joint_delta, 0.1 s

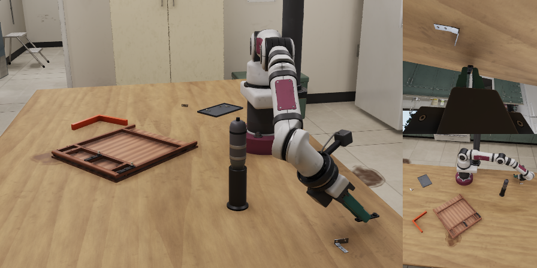R joints -79 79 40 7 104 18, -57 503 795, -67 -19 -71, 29 -96 -1, 11. Camera 360 1285 1254, -13 -94 -33, -99 14 -2

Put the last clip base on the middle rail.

R514445532456499451497
